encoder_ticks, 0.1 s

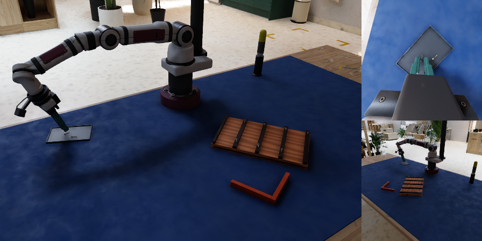R joints 86 77 32 -40 110 134, 15 -492 36, -9 33 -94, 97 25 -1, 10. Camera 1036 -634 653, -72 44 -53, 52 85 1
3030,2924,2414,1593,3303,3575,10

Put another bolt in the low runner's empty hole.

3032,2933,2420,1609,3277,3587,10
